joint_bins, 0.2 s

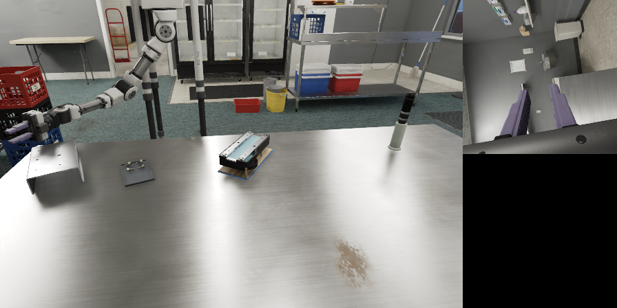R joints 81 37 -55 68 -66 9 1, 810 -515 114, 93 -38 1, -3 -9 -100, 28. Torso joints 689. Base. Camera 1793 164 520, -88 9 -47, 11 99 -1

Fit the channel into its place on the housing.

154 128 108 144 121 173 143 64 128 128 128 128
